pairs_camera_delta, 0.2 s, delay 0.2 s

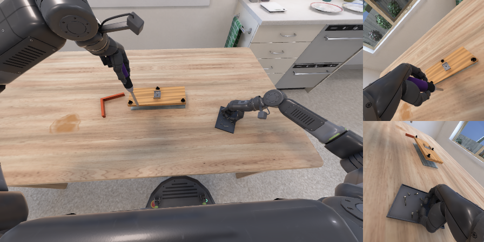R 250 -13 657, -16 61 78, -83 -51 23, 2, tips 18 35 107, 18 60 108, 7 43 74, -10 40 66, -21 39 60. L -194 -151 415, -5 60 80, 14 80 -59, 23, tips 16 -28 124, 23 -66 125, 6 -66 124, -10 -43 56, -22 -42 51. Base. Head -3 53. Camera 551, 0 -53 -85

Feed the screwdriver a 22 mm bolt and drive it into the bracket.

R: position x=+0 y=+1 z=+3 rotation rx=+0.0 ry=+0.0 rz=+0.0 grip=-1 thumb thumb_x=+0 thumb_y=+0 thumb_z=+0 index index_x=+0 index_y=+0 index_z=+0 middle middle_x=+0 middle_y=+0 middle_z=+0 ring ring_x=+0 ring_y=+0 ring_z=+0 little little_x=+0 little_y=+0 little_z=+0 | L: position x=+0 y=+0 z=-1 grip=-15 thumb thumb_x=+1 thumb_y=-21 thumb_z=-7 index index_x=-2 index_y=+11 index_z=-3 middle middle_x=+0 middle_y=+9 middle_z=-4 ring ring_x=+0 ring_y=+0 ring_z=+0 little little_x=+1 little_y=+0 little_z=+1 | base forward=+0 left=+0 turn_left=+0.0
